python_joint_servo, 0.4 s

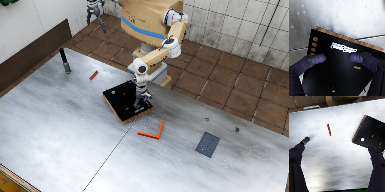R joints 151 -14 -138 62 -69 79 64, 400 -86 423, 0 0 -100, 0 100 0, 126, tips 0 -74 146, 0 74 147. L joints 97 30 -113 63 -73 13 -54, 484 351 89, 0 0 -100, 100 5 0, 40, tips 0 29 130, 0 -28 130. Torso joints 477. Base. Camera 1216 990 1270, -50 -43 -75, -64 77 0
right.servo_j([2.642, -0.245, -2.411, 1.090, -1.203, 1.375, 1.121])
right.gripper.move(0.126)
right.move_thumb(0.000, -0.074, 0.146)
right.move_index(0.000, 0.074, 0.147)
left.servo_j([1.692, 0.530, -1.979, 1.096, -1.282, 0.227, -0.942])
left.gripper.move(0.040)
left.move_thumb(0.000, 0.029, 0.130)
left.move_index(0.000, -0.028, 0.130)
torso.move(0.477)
base.move(0.000, 0.000, 0.000)

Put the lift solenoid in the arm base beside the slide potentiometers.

left.servo_j([1.712, 0.527, -1.977, 1.095, -1.302, 0.239, -0.945])
left.move_index(0.000, -0.027, 0.130)
